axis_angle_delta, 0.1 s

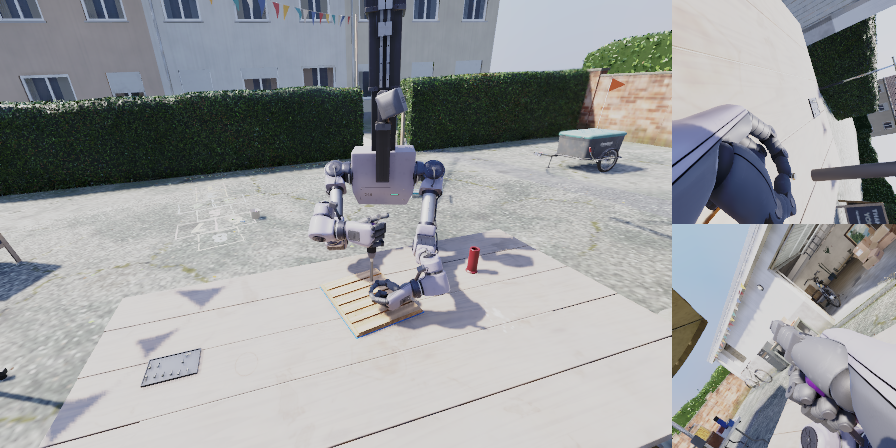R 563 30 334, -53 85 1, 85 53 4, 0, tips 65 96 80, 21 36 67, 5 32 62, -11 31 61, -28 43 72. L 597 -29 106, -37 -93 7, -82 36 44, 0, tips 16 -41 108, 21 -52 109, 5 -44 67, -12 -41 59, -27 -39 54. Base. Camera 1456 21 734, -90 -16 -41, -16 99 -5

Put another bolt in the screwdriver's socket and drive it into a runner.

right position: 0.1 -0.1 0.1; rotation: -0.84 -0.44 -0.31 0.4; thumb: -0.1 0.0 0.0; index: 0.0 0.2 -0.4; middle: 0.0 0.4 -0.5; ring: 0.0 0.2 -0.3; little: 0.0 0.1 -0.1
left position: 0.1 -0.1 0.0; rotation: -0.64 -0.36 -0.68 0.1; gripper: 0.0; thumb: 0.0 -0.2 -0.1; index: 0.0 0.3 -0.2; ring: 0.0 0.0 0.0; little: 0.0 0.0 -0.1
base: -0.2 0.0 0.5
